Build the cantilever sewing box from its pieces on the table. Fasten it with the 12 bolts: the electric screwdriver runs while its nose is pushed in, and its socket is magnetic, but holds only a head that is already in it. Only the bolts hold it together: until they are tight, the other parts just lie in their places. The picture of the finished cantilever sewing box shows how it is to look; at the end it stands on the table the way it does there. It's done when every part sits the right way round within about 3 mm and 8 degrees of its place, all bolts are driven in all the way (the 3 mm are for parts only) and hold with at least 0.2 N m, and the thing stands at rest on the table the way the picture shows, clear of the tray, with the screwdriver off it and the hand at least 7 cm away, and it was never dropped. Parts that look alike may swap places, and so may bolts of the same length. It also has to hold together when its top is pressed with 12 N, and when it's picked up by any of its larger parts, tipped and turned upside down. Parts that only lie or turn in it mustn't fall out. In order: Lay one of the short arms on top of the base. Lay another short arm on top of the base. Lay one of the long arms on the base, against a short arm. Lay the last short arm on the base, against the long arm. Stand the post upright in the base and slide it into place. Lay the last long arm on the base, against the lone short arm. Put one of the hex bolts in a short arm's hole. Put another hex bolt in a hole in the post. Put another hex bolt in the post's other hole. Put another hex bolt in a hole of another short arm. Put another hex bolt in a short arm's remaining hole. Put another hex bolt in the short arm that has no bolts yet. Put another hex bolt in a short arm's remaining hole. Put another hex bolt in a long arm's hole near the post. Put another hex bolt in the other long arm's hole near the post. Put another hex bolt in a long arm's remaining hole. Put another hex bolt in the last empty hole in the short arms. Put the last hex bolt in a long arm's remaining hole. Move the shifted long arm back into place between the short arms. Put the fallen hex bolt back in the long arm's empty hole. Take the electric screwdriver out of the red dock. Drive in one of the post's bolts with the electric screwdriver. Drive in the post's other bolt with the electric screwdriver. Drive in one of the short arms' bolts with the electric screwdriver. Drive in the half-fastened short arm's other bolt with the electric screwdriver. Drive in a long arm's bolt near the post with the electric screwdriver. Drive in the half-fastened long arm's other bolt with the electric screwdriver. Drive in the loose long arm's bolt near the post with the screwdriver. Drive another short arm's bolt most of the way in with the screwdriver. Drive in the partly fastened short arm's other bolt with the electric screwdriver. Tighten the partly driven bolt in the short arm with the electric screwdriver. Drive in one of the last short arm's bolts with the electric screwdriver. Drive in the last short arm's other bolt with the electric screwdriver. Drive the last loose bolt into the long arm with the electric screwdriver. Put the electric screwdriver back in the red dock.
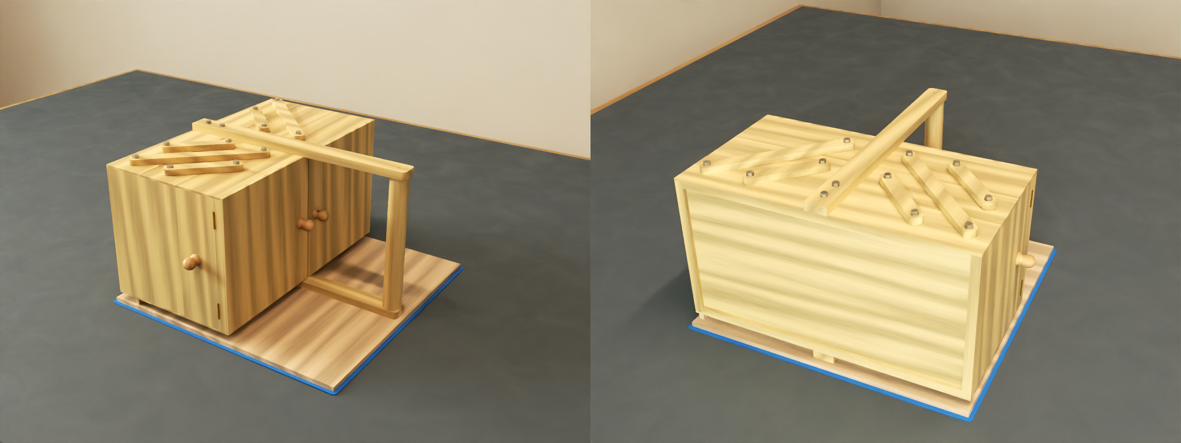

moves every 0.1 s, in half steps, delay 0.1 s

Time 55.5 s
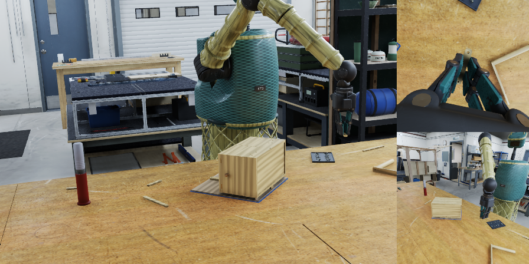C513 R642611718500600500600500499012e562477766

R490470499499498504500
R480462495499494510500
R469458494498492516500
R453456490499488520500e492478517
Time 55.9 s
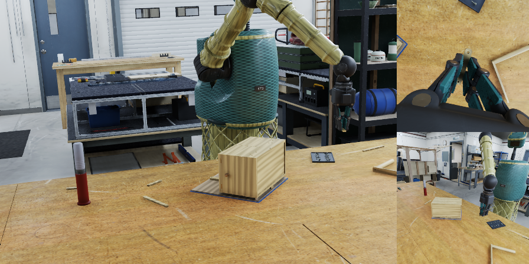C513 R640605717496600500600504501012e561474768

R439452488501486526500
R429450485500484530500
R427446484500484532500e497476524
R431444485500484532500
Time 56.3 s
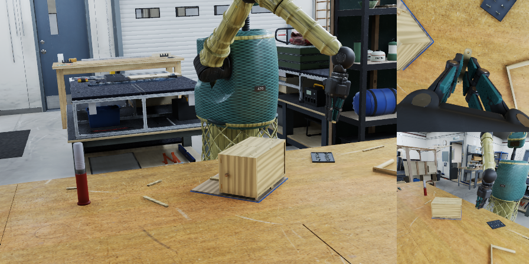C513 R627595714480598498597521511012e560468773

R432442483502484533500
R429446485504484533500
R429446487503484535500e502484518
R425448484503484535500
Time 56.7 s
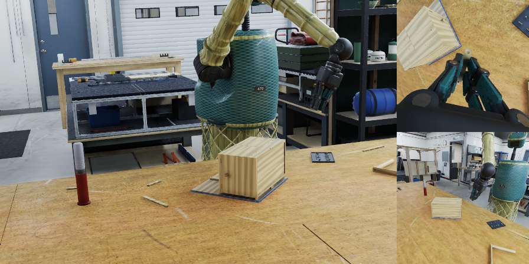C513 R612583711459591495588541522012e559464778

R424450482506486533500
R424452482506486533500
R422454482505486535500
R423450484507486535500e500490512
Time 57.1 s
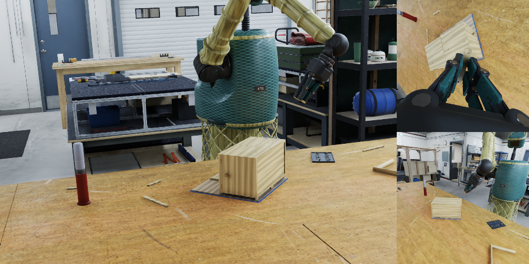C513 R596572707439579493573559533012e558460781

R425448484508488533500
R425448484510490534500
R425446486510490534500
R429446485510490534500e500492512
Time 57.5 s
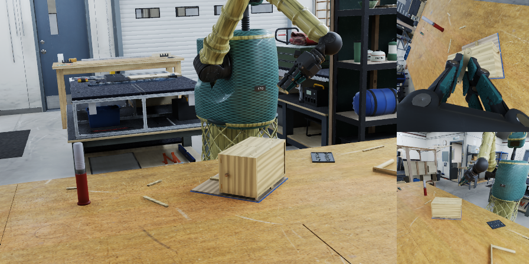C513 R580561704423563491554572543012e558458784

R430446483510490534500
R426448480511490536500
R428448482511492536500e501494508
R431450487512494534500
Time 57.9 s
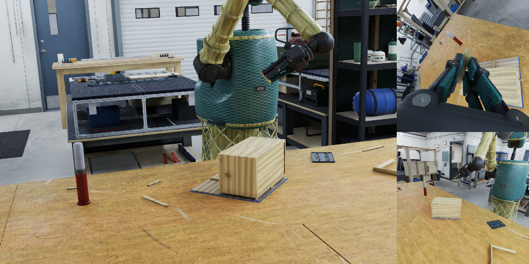C513 R564550700411544489533579552012e558456787

R435454489512494530500
R445460489509496525500
R459464491507496521500e499498504
R473476492506498517500
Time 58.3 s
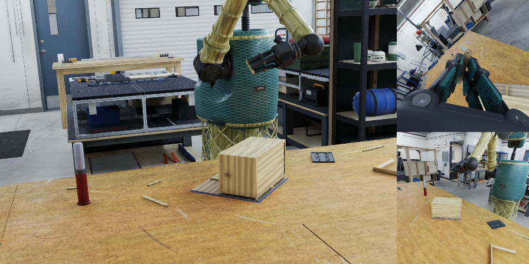C513 R551540697404525488514579560012e557454788

R482486496503498510500
R492494497
R498496500
hold
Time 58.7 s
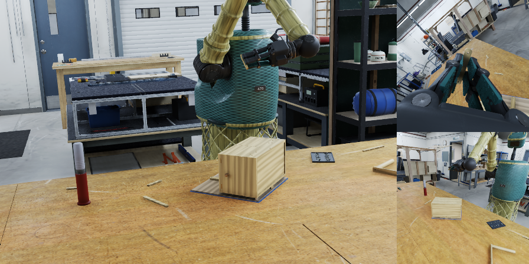C513 R547536696402518487506578562012e557454789

hold
hold
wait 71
R502494502
R502490500
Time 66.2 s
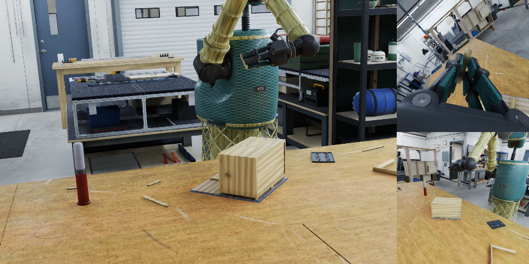C513 R546536696402518487506578562012e557454789

R503488494502500498500
R502488486504500497500
R502494472507498491500
R504504458512496487500e470510470
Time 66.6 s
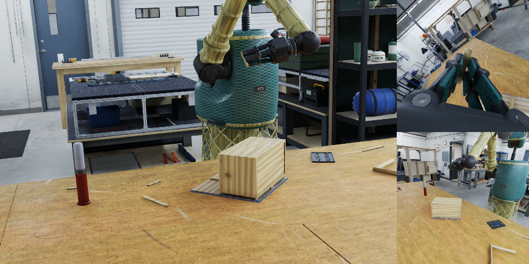C513 R547534694403520488508577564012e556454789

R505518444516496482500
R505532434519494478500
R507542432521492477500
R509546435522490475500e455532442
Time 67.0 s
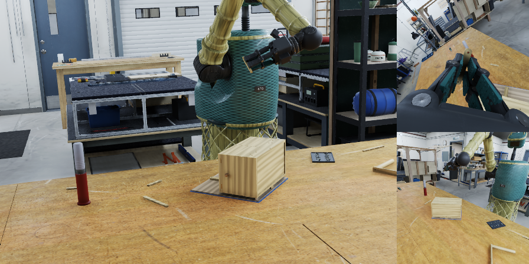C513 R548539682407535488516566573012e550458780

R510546441522488473500
R509546447522488471500
R510546457522488473500
R511546463522486473500
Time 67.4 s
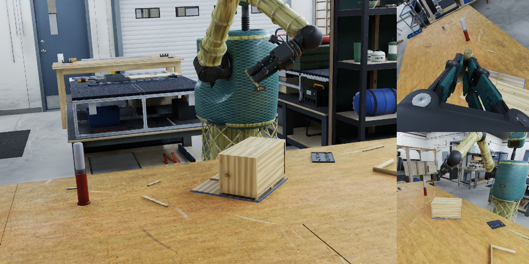C513 R550548669417554490522549584012e541465769

R512546469520484470500e444524464
R509548477520484470500
R508548485518484472500
R511548493518484472500
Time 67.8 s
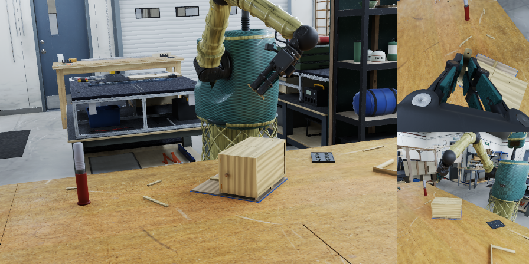C513 R552559663431572491520531593012e530470761

R514546502518482472500
R513546510516482470500e430514483
R510546519514482470500
R509546525514482470500
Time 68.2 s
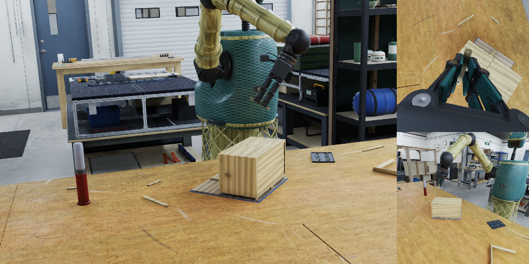C513 R555569664448585493513516598012e519474756

R514546534514480472500
R517546543512480471500
R514544550512480469500
R512542558510478469500e409516500
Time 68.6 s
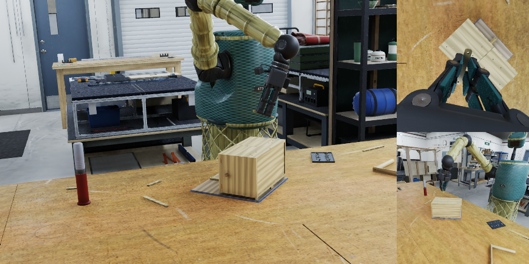C513 R558579671468594495500505600012e504475755

R514542564510478471500
R517542567508480471500
R518540565507482475500
R512536560507486479500
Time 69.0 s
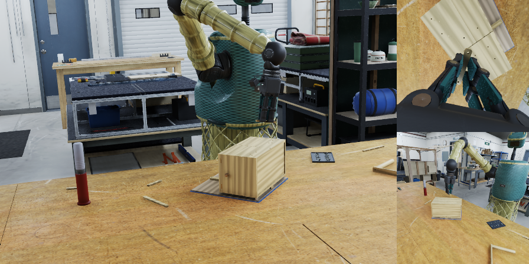C513 R561588684489599497485501599012e486478756

R508530545504488482500
R506524531504492488500e462520499
R502516518503496494500
R499510508
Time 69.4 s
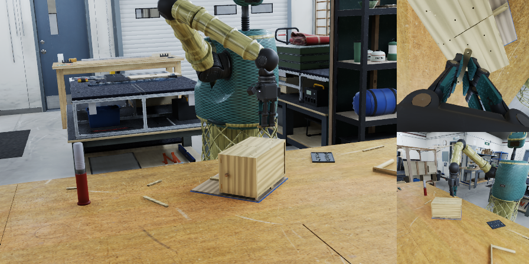C513 R562594693499600500477500597012e476482757

hold
hold
R500500502
hold
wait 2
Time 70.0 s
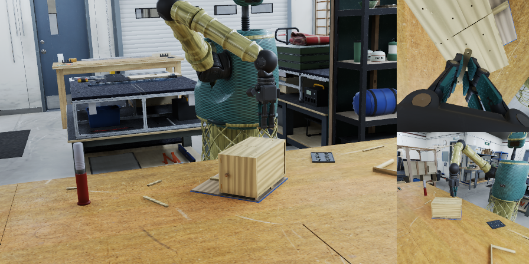C513 R562595694500600500477500597012e475483756

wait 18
R500500500
R500508500
R498518500
R496532499498500500500
R496542499498502498500
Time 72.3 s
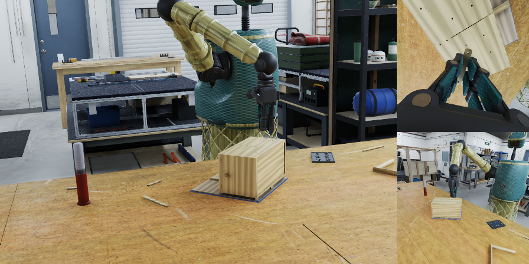C513 R561598694499600500477500597012e475484756

R496542499
R496536499
R498524500
R502512500e501510494
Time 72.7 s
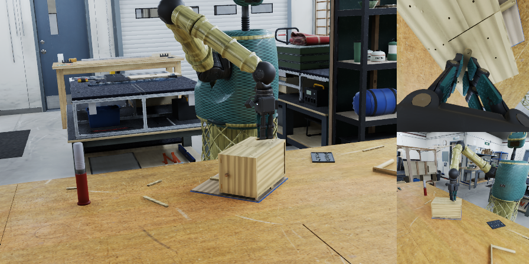C513 R560607693500600500478500598012e476487754

R502504500
hold
hold
hold
hold
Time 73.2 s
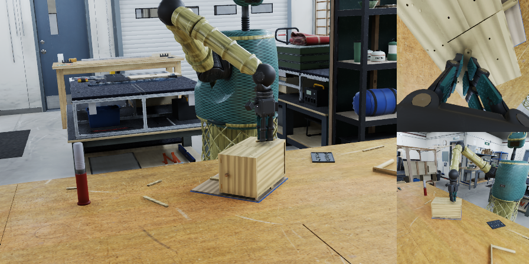C513 R561608693500600500478500598012e476488753

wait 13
R502500500
R502504500
R504508501
R504508501
hold
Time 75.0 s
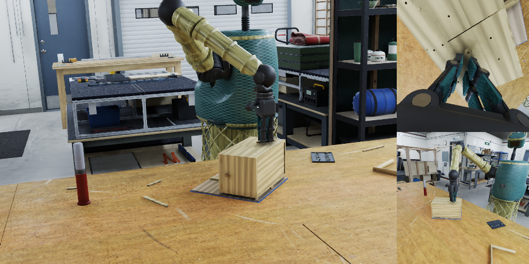C513 R561609693501600500478500598012e477488752

hold
R500500500
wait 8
R502500502
R502502502
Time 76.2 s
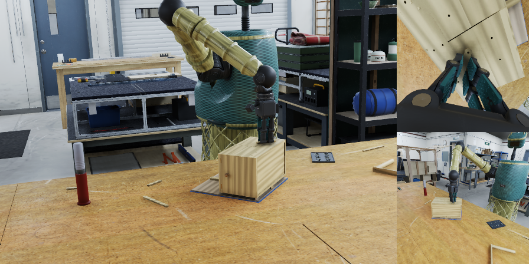C513 R561609693501600500478500598012e477489752

R500504500
R500504500
R500504502
R500504502
